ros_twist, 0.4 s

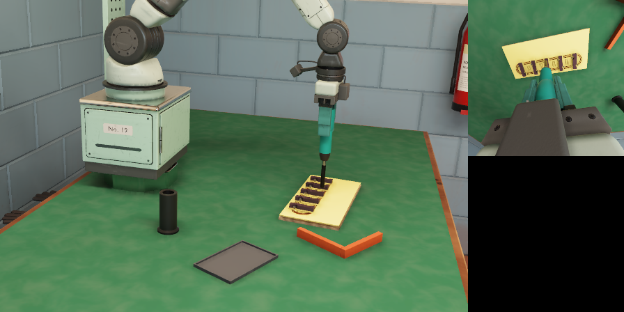R 485 -5 194, 1 5 -100, -12 -99 -6, 34. Camera 577 -1385 552, -21 93 -31, 97 24 4

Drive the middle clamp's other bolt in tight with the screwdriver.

twist: {linear: {x: 0.013, y: 0.020, z: -0.015}, angular: {x: -0.09, y: 0.02, z: -0.01}}
gripper: {position: 0.000}
